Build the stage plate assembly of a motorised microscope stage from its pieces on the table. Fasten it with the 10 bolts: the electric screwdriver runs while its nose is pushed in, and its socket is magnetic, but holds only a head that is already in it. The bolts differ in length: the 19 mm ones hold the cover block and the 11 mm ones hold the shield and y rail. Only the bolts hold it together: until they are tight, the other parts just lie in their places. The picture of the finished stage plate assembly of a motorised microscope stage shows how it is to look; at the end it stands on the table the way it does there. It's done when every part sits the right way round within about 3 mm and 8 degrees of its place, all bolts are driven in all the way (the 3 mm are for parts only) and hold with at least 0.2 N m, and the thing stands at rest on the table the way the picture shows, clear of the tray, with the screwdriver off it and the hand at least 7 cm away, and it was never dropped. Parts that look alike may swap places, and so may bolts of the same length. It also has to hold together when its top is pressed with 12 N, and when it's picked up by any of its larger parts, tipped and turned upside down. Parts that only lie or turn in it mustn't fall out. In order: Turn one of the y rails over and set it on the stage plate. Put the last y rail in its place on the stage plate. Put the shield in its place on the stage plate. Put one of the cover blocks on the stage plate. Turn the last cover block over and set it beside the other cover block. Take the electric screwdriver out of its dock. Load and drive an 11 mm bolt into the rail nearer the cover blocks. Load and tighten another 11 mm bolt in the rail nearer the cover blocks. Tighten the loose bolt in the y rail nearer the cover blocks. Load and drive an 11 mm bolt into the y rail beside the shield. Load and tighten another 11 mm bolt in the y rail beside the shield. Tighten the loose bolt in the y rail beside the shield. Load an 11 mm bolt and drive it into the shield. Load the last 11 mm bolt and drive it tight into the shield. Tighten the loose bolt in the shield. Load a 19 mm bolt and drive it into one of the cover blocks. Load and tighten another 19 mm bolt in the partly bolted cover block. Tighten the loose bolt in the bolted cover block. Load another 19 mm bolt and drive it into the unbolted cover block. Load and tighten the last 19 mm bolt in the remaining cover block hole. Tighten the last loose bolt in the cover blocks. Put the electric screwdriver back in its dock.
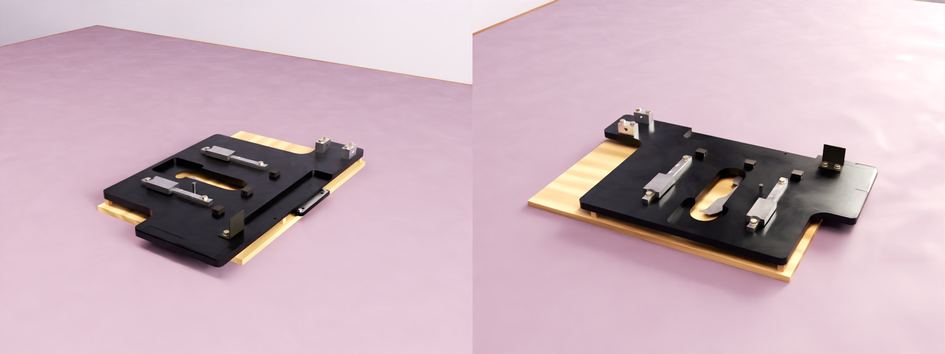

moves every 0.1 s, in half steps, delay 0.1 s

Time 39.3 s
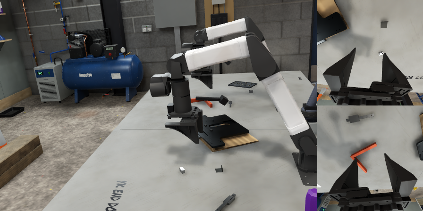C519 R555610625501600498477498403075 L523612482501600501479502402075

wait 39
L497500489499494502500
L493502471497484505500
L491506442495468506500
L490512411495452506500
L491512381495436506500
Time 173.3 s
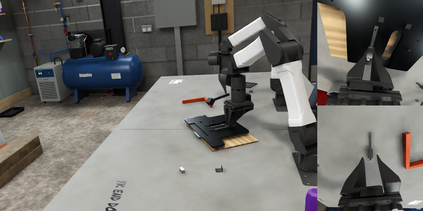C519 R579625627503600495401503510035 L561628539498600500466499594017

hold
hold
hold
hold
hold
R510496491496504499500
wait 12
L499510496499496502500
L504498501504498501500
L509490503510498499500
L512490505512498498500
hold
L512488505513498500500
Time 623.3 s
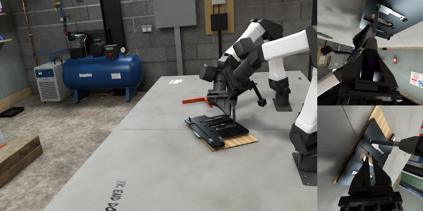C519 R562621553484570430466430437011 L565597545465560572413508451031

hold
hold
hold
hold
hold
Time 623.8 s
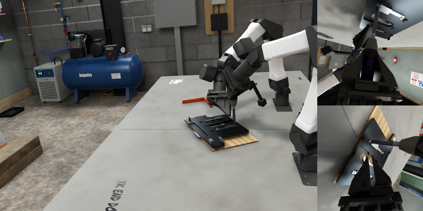C519 R562621553484570430466430437011 L565597545465560572413508451031

hold
hold
hold
L494486514
L499490502504498501500
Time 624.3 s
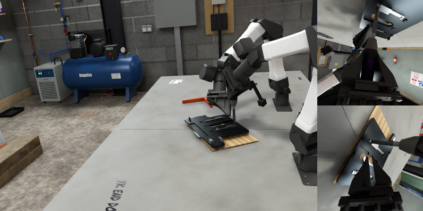C519 R562621553484570430466430437011 L565597545465560572413508451031

L503494495502498501500
L504496493
hold
hold
L502500493500498500500
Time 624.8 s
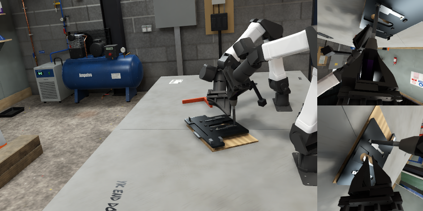C519 R562621553484570430466430437011 L566597545465560572413508451031

L504510493498500499500
L507528481490500495500
L514558464478500490500
L520582450468500485500
L528600439461500482500
L530610434456500480500
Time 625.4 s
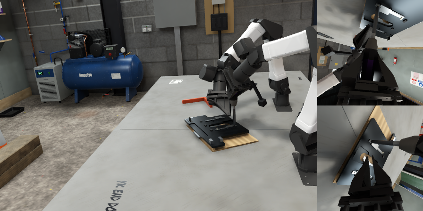C519 R562621553484570430466430437011 L566597545465560572413508451031

L530610434
hold
L531606436
L531606436
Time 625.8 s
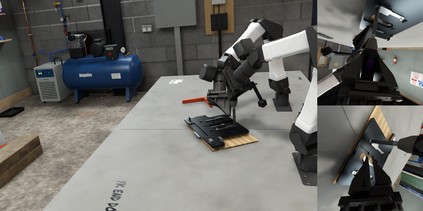C519 R562621553484570430466430437011 L566598545465560572413508451031

hold
L526586448466500483500
L517546474481500491500
L507510496495500497500
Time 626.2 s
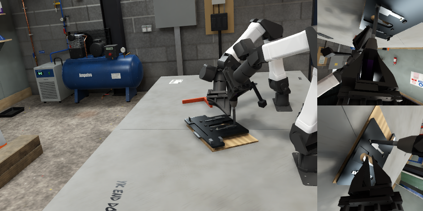C519 R562621553484570430466430437011 L566598545465560572413508451031

L500480513507500504500
L494464523512500507500
L494464523512500507500
hold
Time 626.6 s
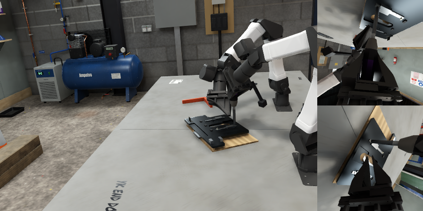C519 R562621553484570430466430437011 L566597545465559572413508451031

hold
hold
hold
hold
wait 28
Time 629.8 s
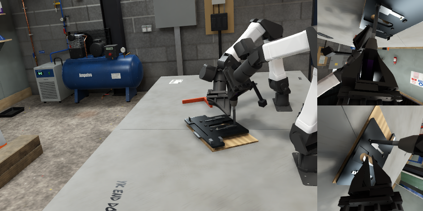C519 R562621553484570430466430437011 L566597545465559572413508451031

hold
hold
hold
hold
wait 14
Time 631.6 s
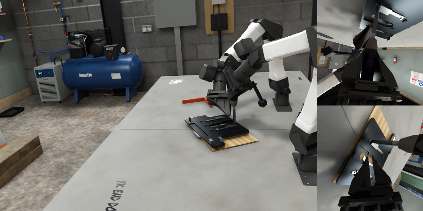C519 R562621553484570430466430437011 L566597545465559572413508451031

L494472521512500505500
L497492511504500501500
L504516499495500497500
L511546482483500493500
L518576463473500487500
L524594449464500484500
L530610439459500481500
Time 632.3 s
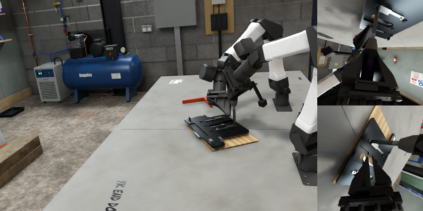C519 R562621553484570430466430437011 L566597545465560572413508451031

L530612434458498479500
L528610435
hold
L528606435
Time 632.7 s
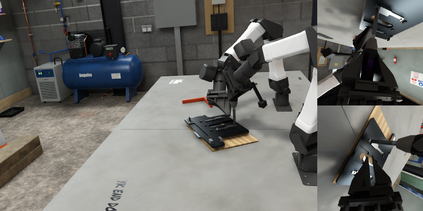C519 R562621553484570430466430437011 L566599545465560572413508451031

hold
hold
hold
hold
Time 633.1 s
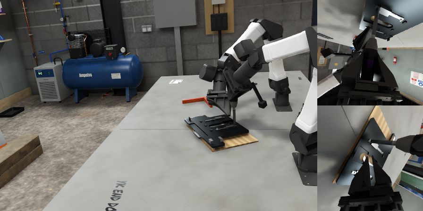C519 R562621553484570430466430437011 L566599545465560572413508451031

hold
hold
hold
hold
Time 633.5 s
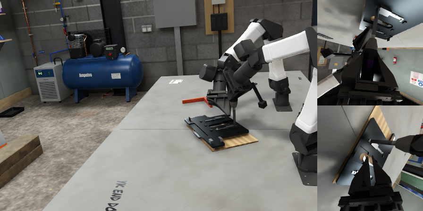C519 R562621553484570430466430437011 L566599545465560572413508451031

hold
hold
hold
hold
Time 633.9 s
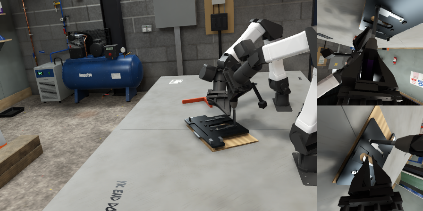C519 R562621553484570430466430437011 L566599545465560572413508451031

hold
hold
hold
hold
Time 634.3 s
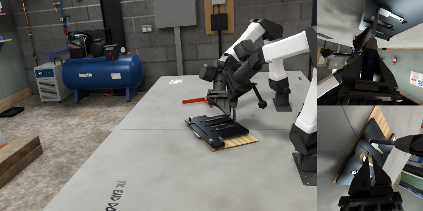C519 R562621553484570430466430437011 L566599545465560572413508451031

hold
hold
hold
L528596439459502481500
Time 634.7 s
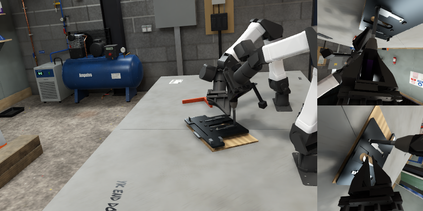C519 R562621553484570430466430437011 L566599545464560572414508450030

L517564459471502488500
L505524482488502495500
L496490499501502502500
L489462512511504507500
